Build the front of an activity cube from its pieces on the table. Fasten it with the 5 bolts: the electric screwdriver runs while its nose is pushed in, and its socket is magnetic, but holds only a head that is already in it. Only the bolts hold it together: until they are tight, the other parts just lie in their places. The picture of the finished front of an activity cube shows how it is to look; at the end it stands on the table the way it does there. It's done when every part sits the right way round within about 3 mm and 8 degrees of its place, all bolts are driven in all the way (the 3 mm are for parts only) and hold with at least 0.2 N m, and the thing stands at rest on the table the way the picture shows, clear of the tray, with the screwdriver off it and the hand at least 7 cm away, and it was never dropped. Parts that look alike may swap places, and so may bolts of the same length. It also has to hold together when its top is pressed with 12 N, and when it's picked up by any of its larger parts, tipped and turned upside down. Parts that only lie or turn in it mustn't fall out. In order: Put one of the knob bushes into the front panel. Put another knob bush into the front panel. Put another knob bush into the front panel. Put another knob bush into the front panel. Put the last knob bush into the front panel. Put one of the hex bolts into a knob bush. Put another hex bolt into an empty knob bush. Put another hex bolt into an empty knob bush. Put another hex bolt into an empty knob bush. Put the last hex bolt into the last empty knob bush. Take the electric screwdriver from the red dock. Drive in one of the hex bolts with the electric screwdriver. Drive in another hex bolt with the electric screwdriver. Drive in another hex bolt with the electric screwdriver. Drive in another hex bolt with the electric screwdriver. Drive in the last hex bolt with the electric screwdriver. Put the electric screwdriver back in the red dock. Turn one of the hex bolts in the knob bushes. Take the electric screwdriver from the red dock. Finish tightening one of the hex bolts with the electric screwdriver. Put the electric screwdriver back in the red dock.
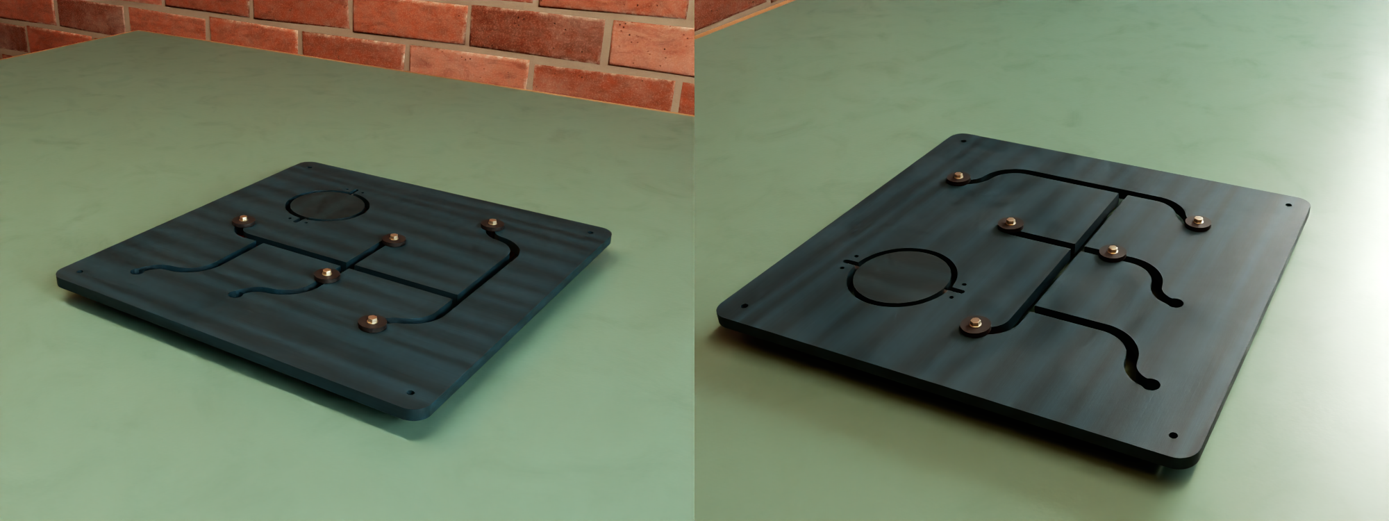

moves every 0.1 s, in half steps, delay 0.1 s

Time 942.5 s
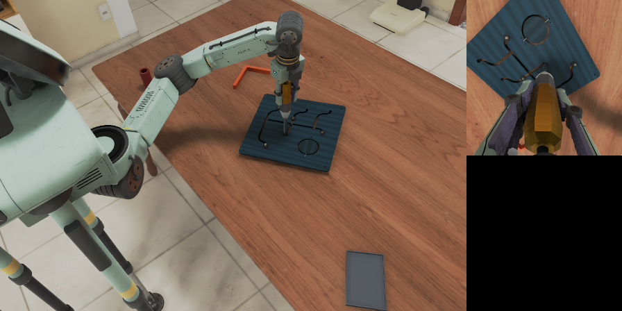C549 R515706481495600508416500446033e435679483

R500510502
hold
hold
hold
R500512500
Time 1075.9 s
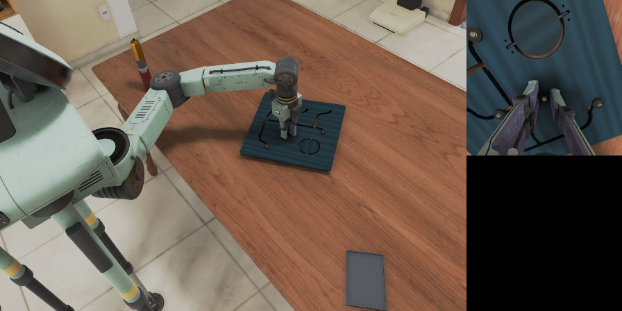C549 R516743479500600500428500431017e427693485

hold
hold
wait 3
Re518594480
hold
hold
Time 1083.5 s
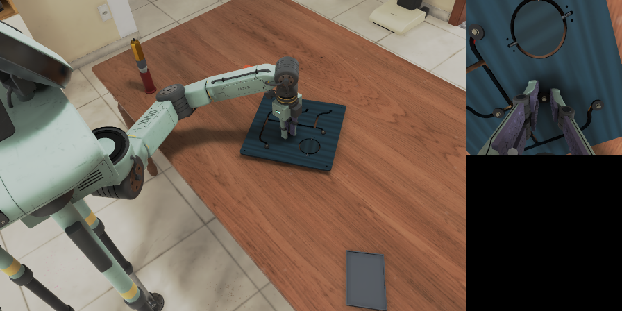C549 R516743479500600500429500430017e429705483

R500506500498490500500
R500504500500486500500
R502504500500482500500
R502504500500480500500
R502504500500480500500
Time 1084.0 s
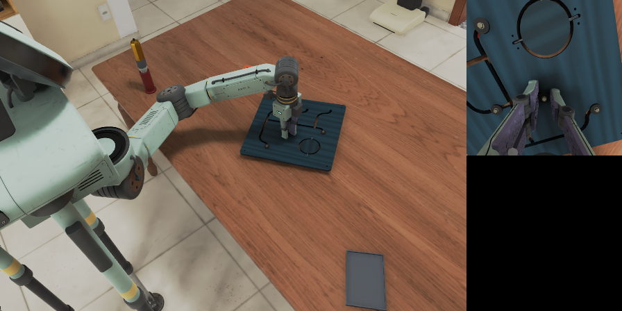C549 R517743479500600500437500423017e429705483

R500504500500480500500
R500504500498478500500
R500504500498484500500
hold
R500504500500496500500
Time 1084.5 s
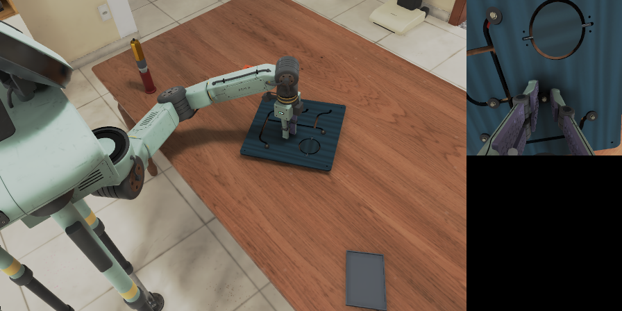C549 R517743479500600500449500414017e430706482

hold
hold
Re514548482
hold
hold
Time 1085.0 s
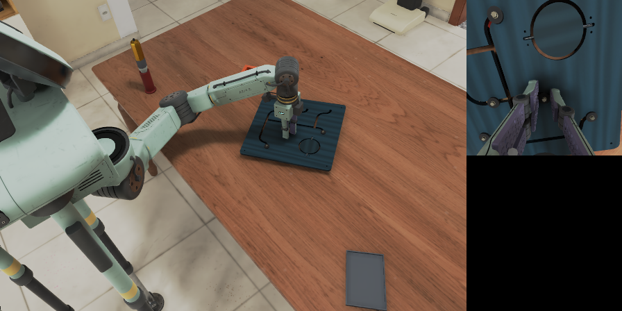C549 R517743479500600500450500414017e432712480

hold
hold
hold
hold
hold
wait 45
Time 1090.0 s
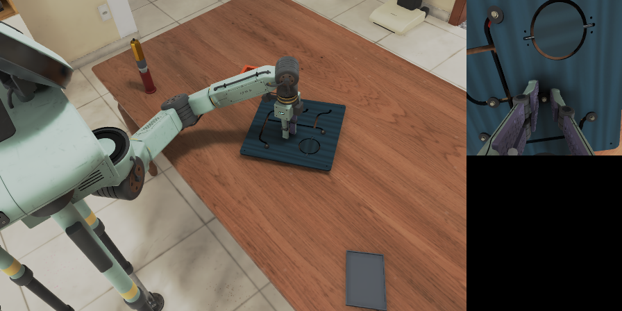C549 R517743479500600500450500414017e432712480

hold
hold
hold
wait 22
R500504498500500500515
R500504498500500500505
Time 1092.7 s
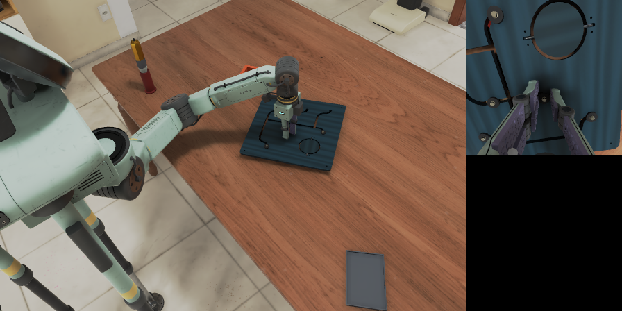C549 R517743479500600500450500414017e432712480

hold
hold
R502502500
R502500500
R502496500
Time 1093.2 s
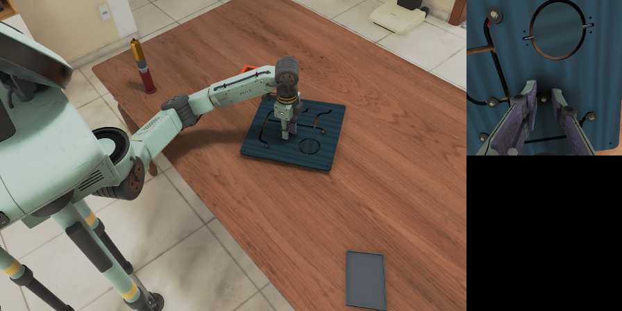C549 R517743479500600500450500414022e432712480

R500494500
hold
hold
R500500500500500500478
hold
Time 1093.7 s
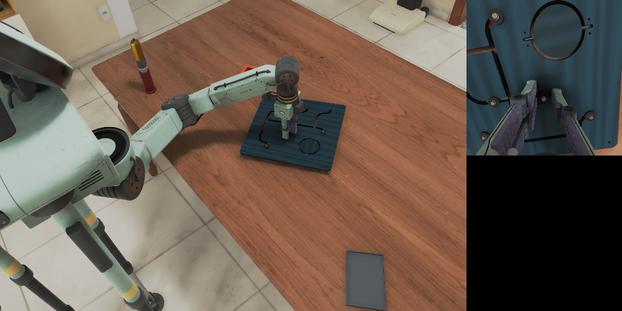C549 R517742479500600500450500414022e432712480

hold
hold
hold
hold
hold
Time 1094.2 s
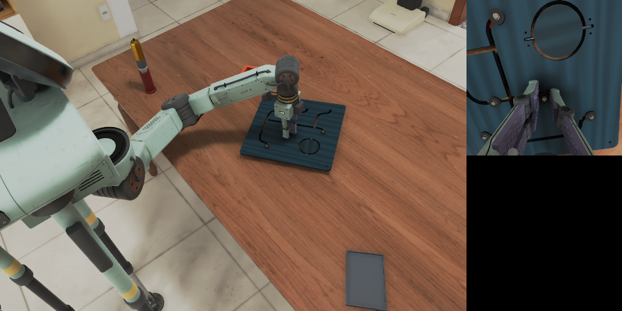C549 R517742479500600500450500414016e432712480

hold
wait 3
Re513530487
hold
hold
hold
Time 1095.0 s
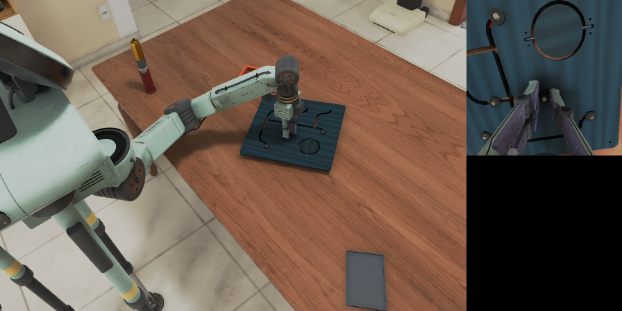C549 R517742479500600500450500414015e433716479

hold
hold
hold
hold
hold
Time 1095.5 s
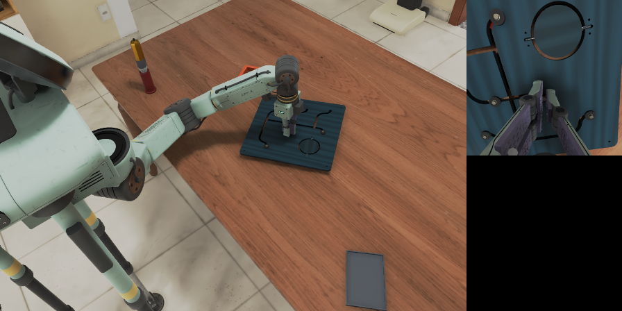C549 R517742479500600500450500414004e433715479

hold
hold
hold
hold
hold
